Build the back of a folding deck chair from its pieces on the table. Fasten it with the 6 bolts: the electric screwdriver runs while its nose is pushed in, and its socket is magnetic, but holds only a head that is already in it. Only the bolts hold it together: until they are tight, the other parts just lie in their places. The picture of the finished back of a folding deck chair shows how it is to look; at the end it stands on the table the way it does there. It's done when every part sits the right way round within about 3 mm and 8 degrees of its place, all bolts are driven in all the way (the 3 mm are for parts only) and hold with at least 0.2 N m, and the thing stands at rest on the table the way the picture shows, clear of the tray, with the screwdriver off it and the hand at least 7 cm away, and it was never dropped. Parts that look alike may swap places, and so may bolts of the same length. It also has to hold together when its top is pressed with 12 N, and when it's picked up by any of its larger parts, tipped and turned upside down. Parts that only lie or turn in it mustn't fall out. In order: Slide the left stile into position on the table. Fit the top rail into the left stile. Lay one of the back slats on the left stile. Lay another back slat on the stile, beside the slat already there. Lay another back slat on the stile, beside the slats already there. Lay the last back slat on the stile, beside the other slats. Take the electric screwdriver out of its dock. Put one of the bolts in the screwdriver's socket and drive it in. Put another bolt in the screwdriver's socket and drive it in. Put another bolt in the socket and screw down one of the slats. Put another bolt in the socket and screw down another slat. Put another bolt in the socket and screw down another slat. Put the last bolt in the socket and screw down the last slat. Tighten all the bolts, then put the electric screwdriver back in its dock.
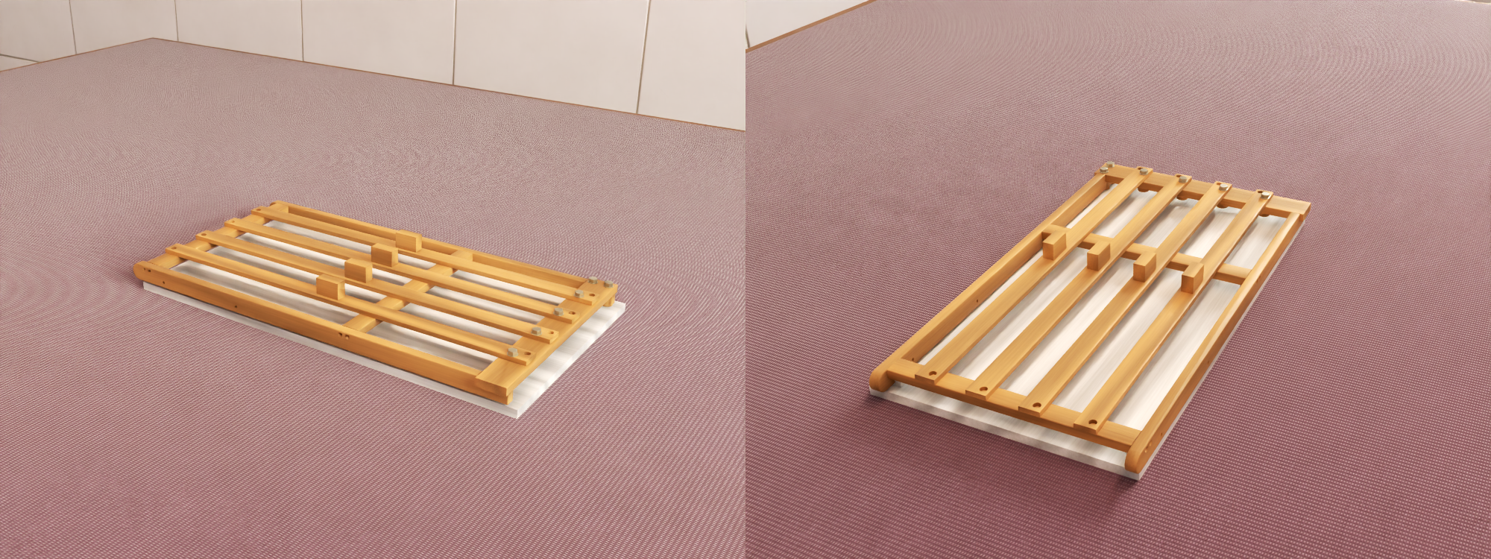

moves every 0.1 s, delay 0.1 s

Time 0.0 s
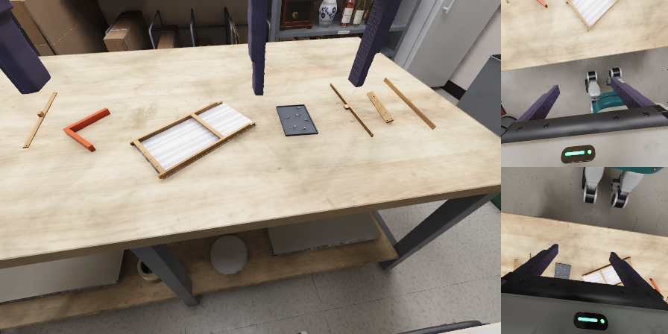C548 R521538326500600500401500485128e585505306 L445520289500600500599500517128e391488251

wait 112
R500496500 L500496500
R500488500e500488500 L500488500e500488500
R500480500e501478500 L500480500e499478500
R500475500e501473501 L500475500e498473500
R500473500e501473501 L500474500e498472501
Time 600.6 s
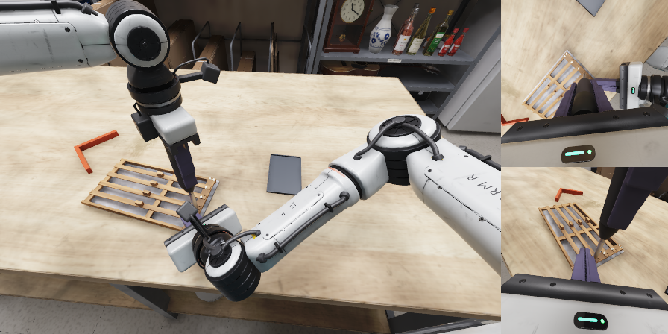C548 R461617324449554567580500560001e558557314 L467591328500600500562500421036e406516285

hold
hold
hold
hold
hold
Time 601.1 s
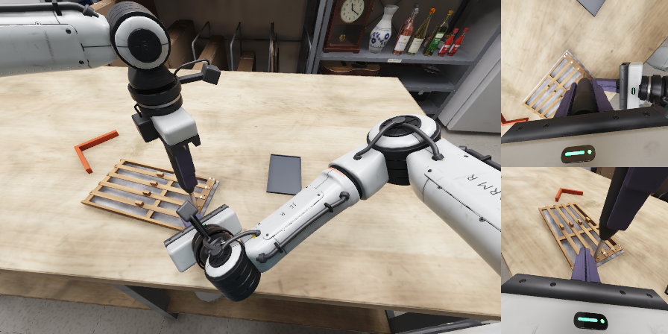C548 R461617324449554567580500560001e558557314 L468591328500600501561501421036e406516285

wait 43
L500501500
L500498501
L500497501
L500496501
L500493501
L500490501
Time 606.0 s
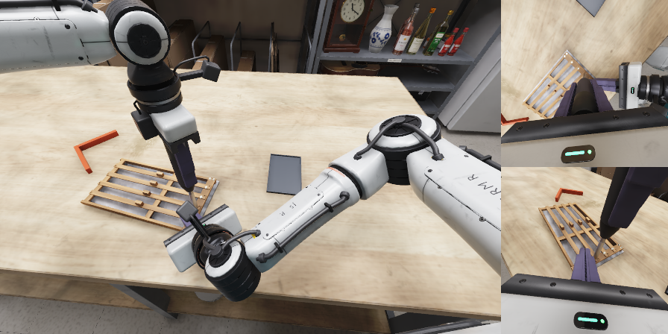C548 R461617324449554567580500560001e558557314 L468590328500600500561500421036e406516285

L500489500
L500493500
R501500499 L501496502
R500496500 L502498505
R498492506 L503499510e509498504
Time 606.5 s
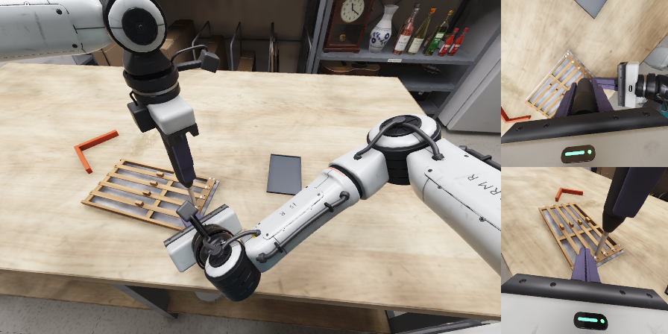C548 R461617324449554567580500560001e558556314 L468586328500600500561500421036e407514285

R495491514e500489503 L505499515
R493495522 L505500516
R490498526 L503502512
R490500526 L501503507
R492502522 L501502502
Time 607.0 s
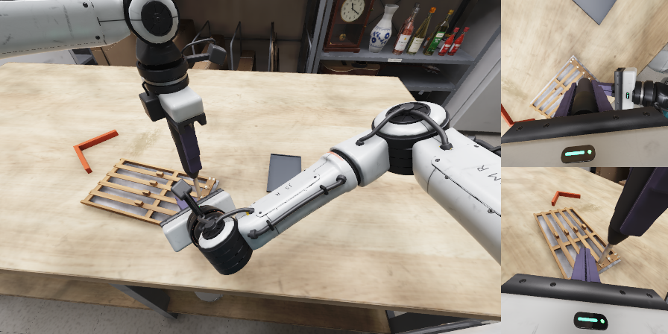C548 R457614334450554567580500560001e558551315 L470587335500600500561500421036e412515288

R496506513 L501501500
R499508504
R500508499
R500506499
R500503500
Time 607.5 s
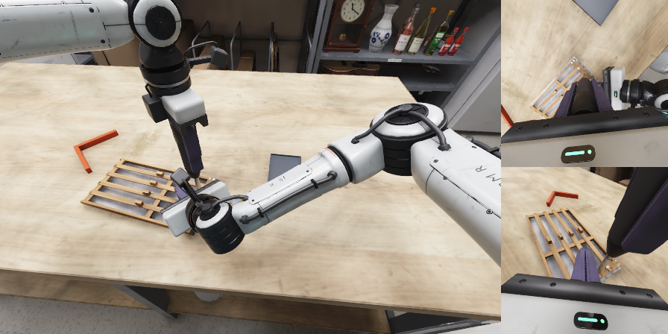C548 R456617339449554567580500560001e557553314 L470588336500600500561500421036e412515288

hold
hold
hold
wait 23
L499500500
L499502500
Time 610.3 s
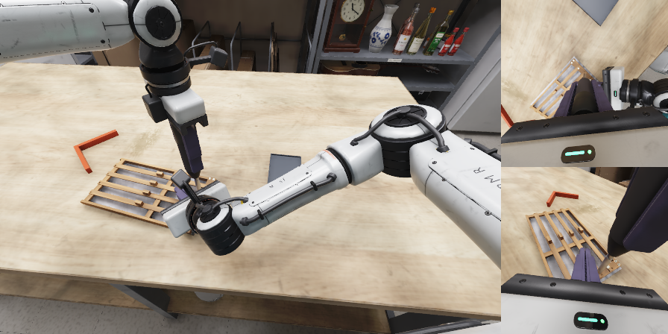C548 R455617339449554567580500560001e557553315 L470588336500600500561500421036e412515288

L499503500
L499503499
hold
L500501500
L501502501
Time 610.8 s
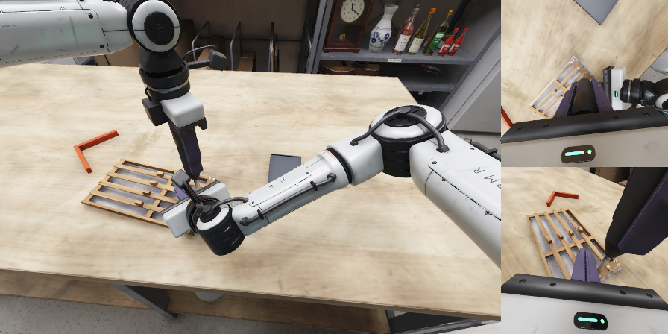C548 R455617339449554567580500560001e557553315 L469589335500600500561500421036e411516288

hold
L501502501
L500503500
R500503500
L500503499
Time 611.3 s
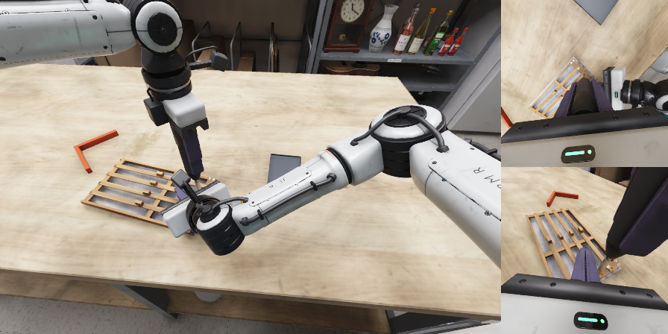C548 R455617339449554567580500560001e557553315 L470590336500600500561500421036e412516288

hold
L500503500
L499504500
L499504500
L499505500
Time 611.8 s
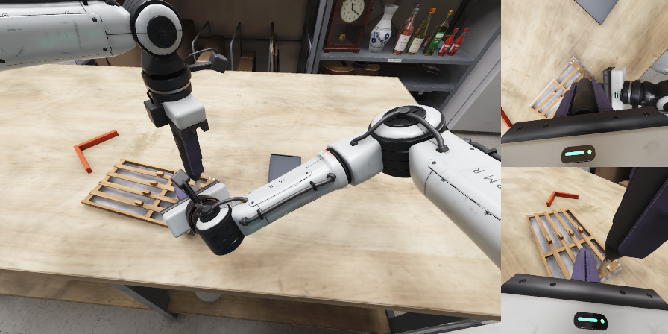C548 R455617339449554567580500560001e557553315 L470590336500600500561500421036e412517288

L500505500
hold
hold
hold
hold
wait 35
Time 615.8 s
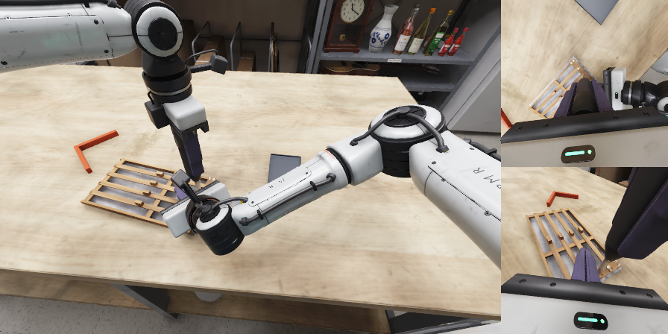C548 R455617339449554567580500560001e557553315 L470591336500600500561501421036e412517288

hold
hold
hold
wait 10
L499504500
hold
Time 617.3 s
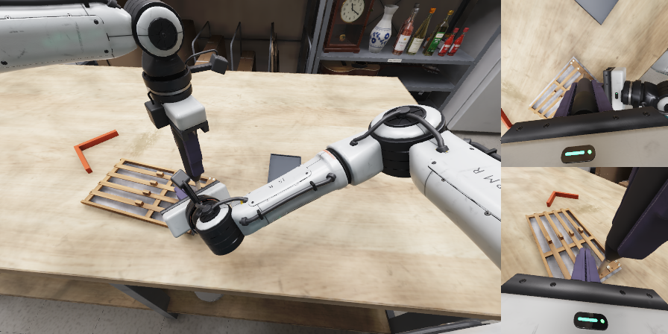C548 R455617339449554567580500560001e557553315 L470591336500600500561500421036e412517288

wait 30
L500503500
L500500500
L500497501
L500496501
L500495501
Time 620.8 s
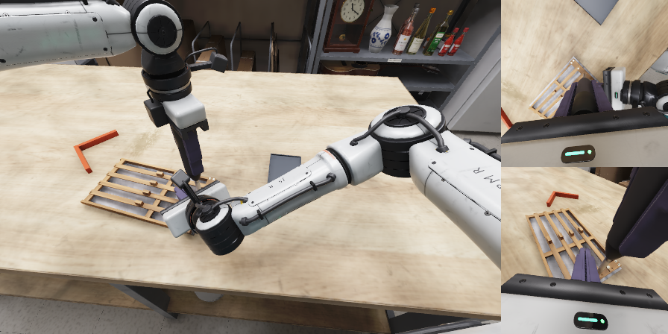C548 R455617339449554567580500560001e557553315 L470590336500600500561500421036e412517288

L500492500
L500489500
L500491500
R501501499 L500495501
R501497499 L501498504
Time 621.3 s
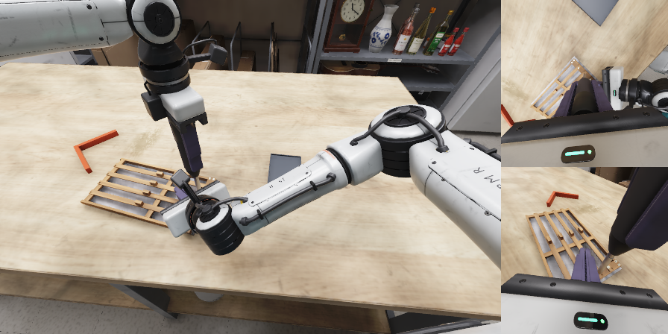C548 R455617339449554567580500560001e557553315 L470586336500600500561500421036e412515288

R502494503 L503499509e508498503
R503492511 L504499515
R505495516 L505499516
R505499518 L504501513
R504503515 L502502508
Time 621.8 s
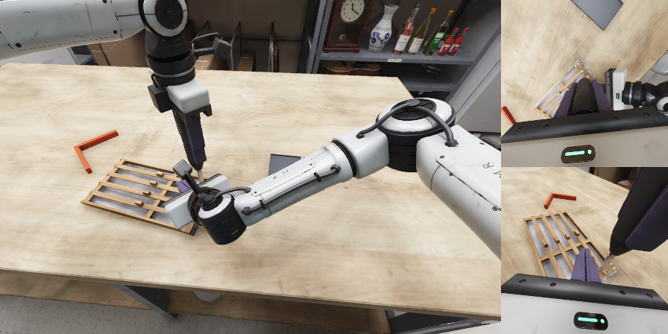C548 R457614344450554567580500560001e560550315 L472587342500600499561500421036e418516290

R502507507 L501503504
R501509501 L500502501
R500507499
R500504499 L500499499
hold
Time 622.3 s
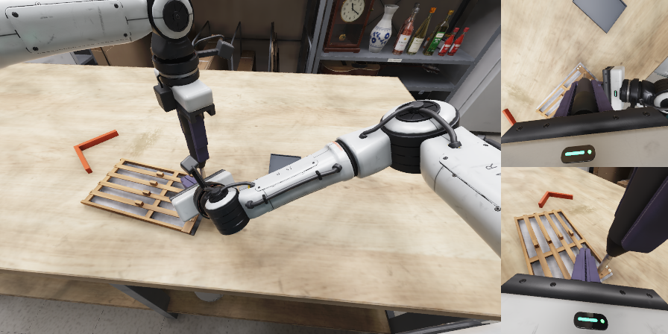C548 R458617347449554567580500560001e561552315 L472588343500600500561500421036e419517291

hold
hold
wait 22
L500500501
L500501501
L500502500
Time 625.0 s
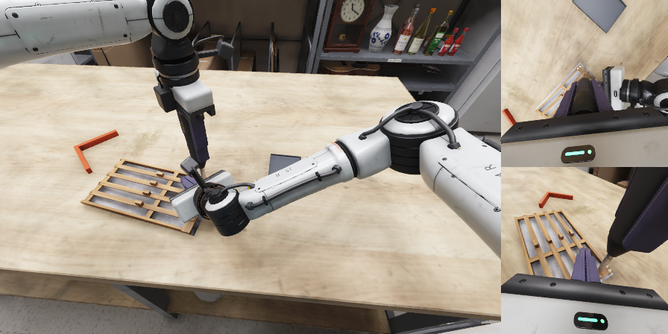C548 R458617347449554567580500560001e561552315 L472588343500600500561500421036e419517291

L500502500
L500502500
hold
L500500501
hold
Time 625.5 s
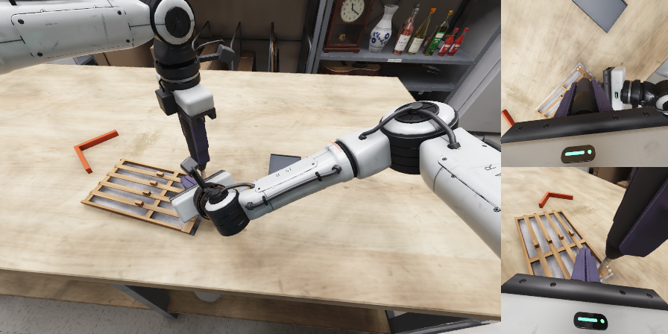C548 R458617347449554567580500560001e561552315 L472590343500600500561500421036e419518291

R501504500 L500500501
L500501500
L501501500
hold
L501502500
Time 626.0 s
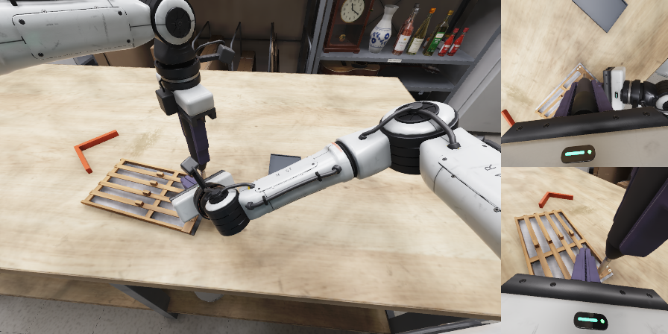C548 R458617347449554567580500560001e561552315 L472590343499600500561500421036e419518292

L500502500
L500503500
L500504500
L500505500
L500505500
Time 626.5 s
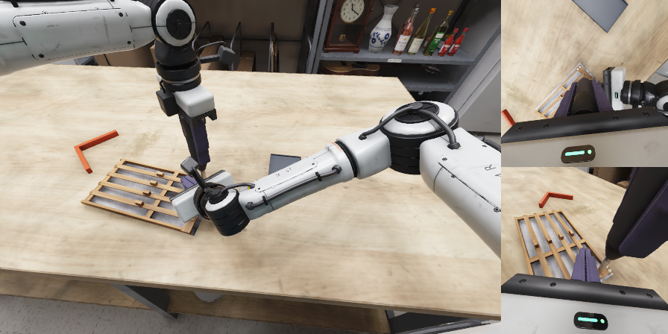C548 R458617347449553567580500560001e561552315 L472590343499600500561501421036e419518292

L500505500
hold
hold
hold
hold
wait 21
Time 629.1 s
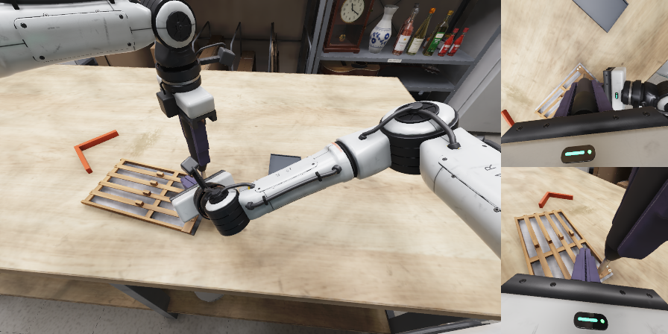C548 R458617347449553567580500560001e561552315 L472591343499600500561501421036e419519292

hold
hold
hold
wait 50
L500503500
L500500500
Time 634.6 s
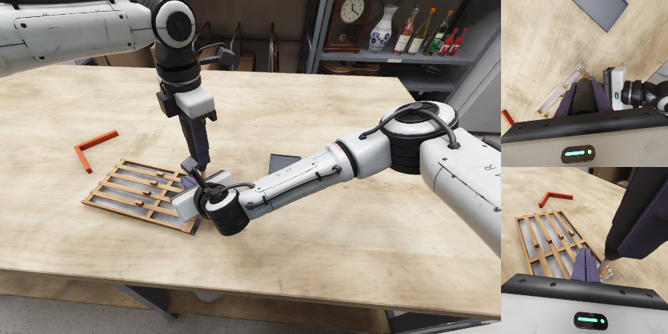C548 R458617347449554567580500560001e561552315 L472591343499600500561501421036e419519292

L500497501
L500496501
L500495501
L500492500
L500489500
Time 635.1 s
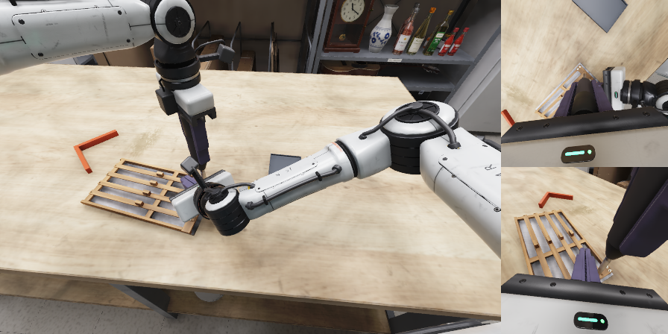C548 R458617347449553567580500560001e561552315 L472589343500600500561500421036e419518291

L500491501e501493499
L500495502
L501498505
L502499511
L503499519
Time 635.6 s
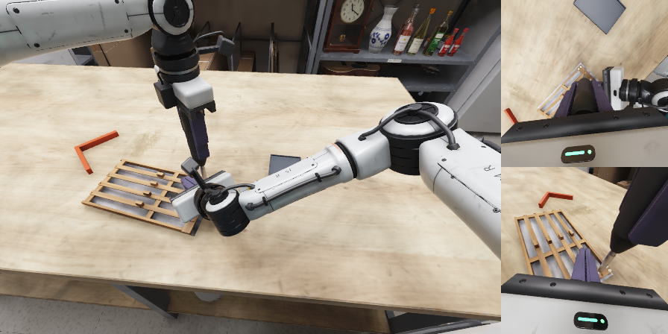C548 R458617347449554567580500560001e561552315 L472587344500600500561500421036e420517291

L504501519
L503504512
L501505505
L499505501
L499503500
